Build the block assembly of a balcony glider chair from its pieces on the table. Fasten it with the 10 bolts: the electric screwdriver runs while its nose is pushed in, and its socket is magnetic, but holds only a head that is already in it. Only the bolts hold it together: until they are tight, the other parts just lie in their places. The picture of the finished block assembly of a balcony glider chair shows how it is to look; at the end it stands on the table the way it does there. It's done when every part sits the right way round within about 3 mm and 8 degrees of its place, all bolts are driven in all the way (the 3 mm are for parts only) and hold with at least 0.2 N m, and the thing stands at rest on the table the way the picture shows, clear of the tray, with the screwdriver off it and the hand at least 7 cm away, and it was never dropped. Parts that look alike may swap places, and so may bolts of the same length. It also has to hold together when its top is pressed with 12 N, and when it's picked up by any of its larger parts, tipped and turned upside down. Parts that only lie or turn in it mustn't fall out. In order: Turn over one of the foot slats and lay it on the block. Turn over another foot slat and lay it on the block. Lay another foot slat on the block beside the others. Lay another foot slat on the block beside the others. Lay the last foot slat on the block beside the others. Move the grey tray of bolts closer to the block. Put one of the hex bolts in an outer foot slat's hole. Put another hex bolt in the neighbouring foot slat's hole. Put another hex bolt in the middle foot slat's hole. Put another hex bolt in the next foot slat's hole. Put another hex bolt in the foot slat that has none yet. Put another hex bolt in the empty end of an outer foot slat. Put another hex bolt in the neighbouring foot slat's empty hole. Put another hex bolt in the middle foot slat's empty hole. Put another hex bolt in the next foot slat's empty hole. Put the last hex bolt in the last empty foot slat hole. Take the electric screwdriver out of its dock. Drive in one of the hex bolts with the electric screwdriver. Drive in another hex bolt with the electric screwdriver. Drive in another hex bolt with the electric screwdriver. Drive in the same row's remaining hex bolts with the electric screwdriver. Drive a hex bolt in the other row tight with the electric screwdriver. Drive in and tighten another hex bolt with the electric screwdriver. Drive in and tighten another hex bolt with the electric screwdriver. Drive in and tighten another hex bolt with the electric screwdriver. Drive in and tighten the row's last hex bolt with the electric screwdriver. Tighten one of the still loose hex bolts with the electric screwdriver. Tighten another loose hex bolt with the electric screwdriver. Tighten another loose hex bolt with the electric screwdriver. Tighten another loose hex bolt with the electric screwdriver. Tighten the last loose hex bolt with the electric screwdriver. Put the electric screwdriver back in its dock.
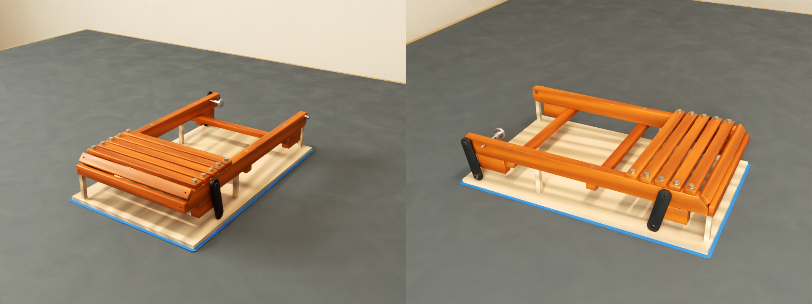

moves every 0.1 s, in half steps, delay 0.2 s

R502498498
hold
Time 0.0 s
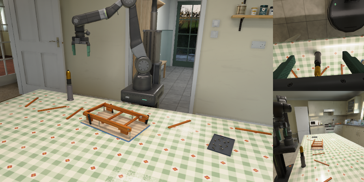C518 R402552608501600499594499466110e487458598

hold
R502500500
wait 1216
B500498500
B500488500
B500472500
B500458500
B500452500
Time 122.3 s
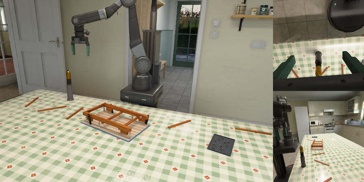C518 R400552609500600499594499466110e485458599

B500455501
B500465501
B500482500
hold
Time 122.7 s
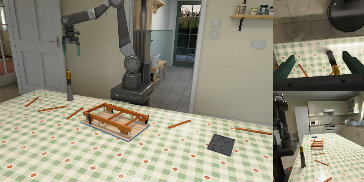C518 R379553617501600499594498466110e465458606

hold
hold
hold
hold
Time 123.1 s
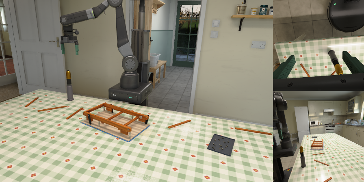C518 R379552617501600499594499466110e464458606

hold
hold
hold
hold
hold
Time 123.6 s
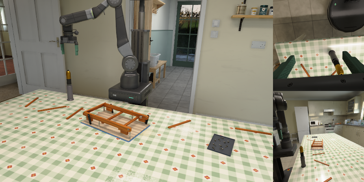C518 R378552617501600499594499466110e464458607

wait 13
R498500496
R493504487502498498500
R483510472506496497500
R471516452509492495500
R461522437513490493460
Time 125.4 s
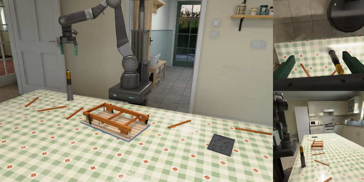C518 R376553614502600501594498467110e461459605

R454534428515490494460
R452544424515488494460
R454552426515488496500
R454554428515490496460
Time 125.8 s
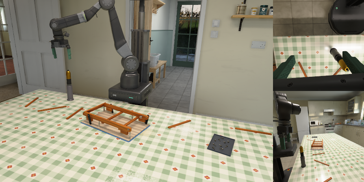C518 R366561600507599512597496475109e447464597

R454554430515490496460
R453554432514490498467
R455554435514490498500
R457556435514490498500
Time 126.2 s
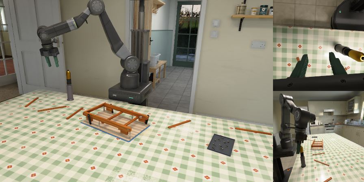C518 R357571586509597522598495481038e436472589

R457558435514490500500
R459558435514490500500
R459558435514490502500
R457560437516490502500
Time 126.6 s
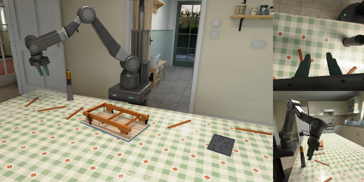C518 R346585570509593535599495488036e421488573

R459560437516490502500
R459564437514492502500
R462568441514492504500
R464572446512492503500
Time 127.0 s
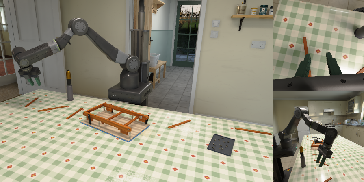C518 R336599556506589546600496495036e412507559

R466566448512492503500
R471556454510492503500
R482540468506494503500
R490520485504498502500
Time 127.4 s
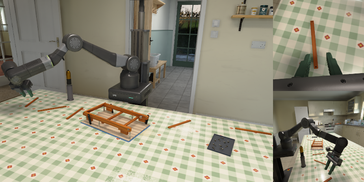C518 R329613545502584554600498500036e406530549

R496506496
R500500500
hold
hold
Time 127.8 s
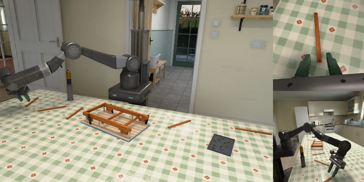C518 R327616543501583556600499501036e405535548

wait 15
R502502500502500500488
R504508500504500500500
R504516498508498501500
R504524498514498502500
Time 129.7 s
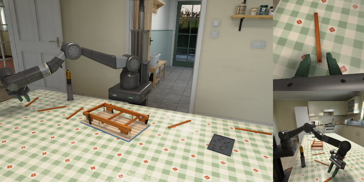C518 R327617543501582557600499501028e405537547

R504530498514500502500
R502528502
R502518504502500500500
R502512504
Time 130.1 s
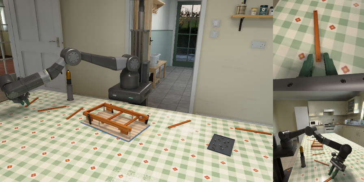C518 R327623542500577563600499501024e405545545

R502508500
R502504500500500500500
hold
hold
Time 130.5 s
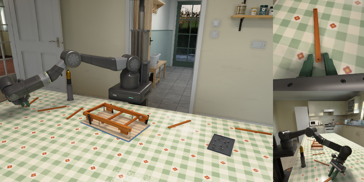C518 R327625542500577564600499501023e405547545

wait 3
R502502500
R502500500500500500488
hold
hold
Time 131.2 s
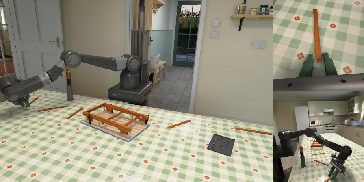C518 R327625542500577564600499501023e405548544

hold
R502500500498500500500
R504500500498500500497
hold
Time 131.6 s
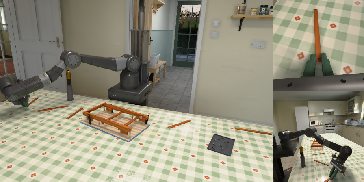C518 R327625542500577564600499501013e405548544

hold
R504500500500500500496
R504500500500500500508
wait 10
R504494500496500500500
R504486500492500499500
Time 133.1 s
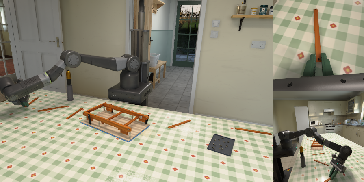C518 R327625542500577564600499501013e405548544

R504468502484500500500
R504448502474500499500
R508434499466502500500
R519434494464502500500
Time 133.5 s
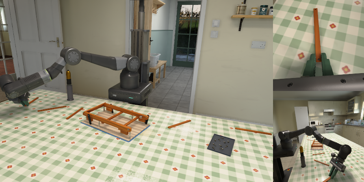C518 R328621542500582557600499502013e405535547

R530438487464504500500
R536442482464504500500
R543448477462504500500
R547452473462506500500
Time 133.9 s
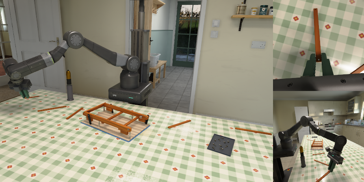C518 R332607540501594534600500500013e411513555

R554454472464506500500
R558456468464506500500
R560458467464508500500
R560460465464508502500
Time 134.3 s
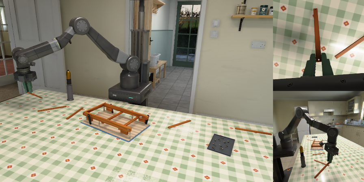C518 R342597534501600507600500496013e420495562

R563462463464506502500
R567464461464506502500
R567468459464508502500
R565474461463508504500
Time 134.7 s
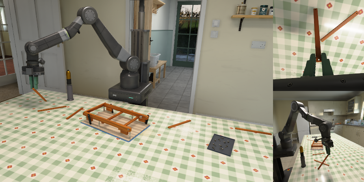C518 R353590527499599484600500491013e429484567

R563478463463508504500
R562478465465506506500
R562480465465506506500
R562486465463506506500
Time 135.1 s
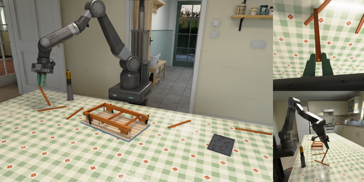C518 R368584517494589455599499485013e442473574

R558492464463506506500
R556498468463506506500
R552504470463504506500
R547508473463504508500
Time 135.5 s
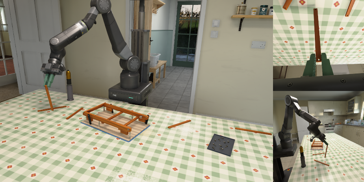C518 R381582510486574434598500480013e447469577

R541512493467502506500
R538518522473502505500
R532520554481500504500
R527520582490500503500
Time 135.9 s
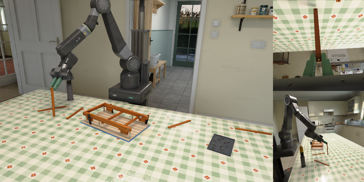C518 R389584506481557420597500476013e444470579

R526524592502500500500
R524528587514500498500
R522532575527498493500
R519534563533498492500
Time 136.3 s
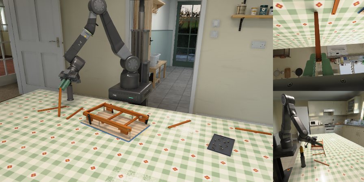C518 R396589523479552417597500475013e439470587

R516538554537500490500
R512542550539500490500
R511546546539500492500
R509546541537500492500
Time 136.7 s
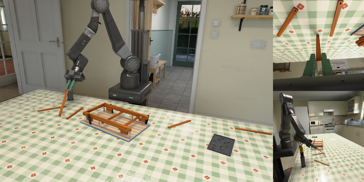C518 R400597537484571431597499476013e444468587

R508548535537500492500
R507548531539500492500
R505548527539500492500
R505548523537500492500
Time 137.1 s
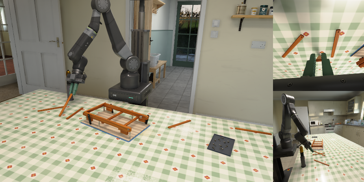C518 R402607545490587452597499476013e444469581

R504548517537500492500
R503548512537500494500
R501542508533500496500
R500534504527500495500
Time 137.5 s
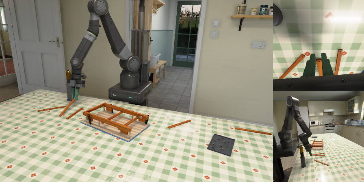C518 R403618550496597477597498476013e441475569

R500526504521500496500
R500522504516500498500
R502514504510500499514
R502506502506500499513
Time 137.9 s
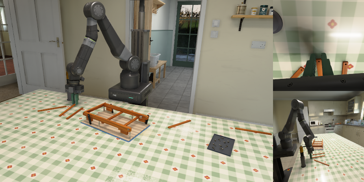C518 R403625551500600496597499476013e438481561

R502502502502500500500
hold
hold
hold
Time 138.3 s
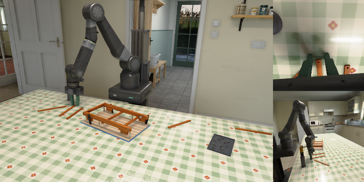C518 R403626551501600500597499476026e437482560

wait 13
R502500500
R500494500
R498490496500500500497
R496486483
R493488469
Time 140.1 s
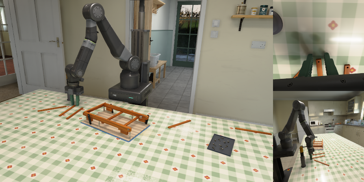C518 R402625551501600500597499476026e438481561

R491492455500500500507
R490498447
R490502447
R490502450
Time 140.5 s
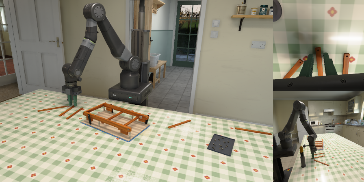C518 R400624542501600500597499476023e439482557

R491504453
R495506459
R495506471
R498504486
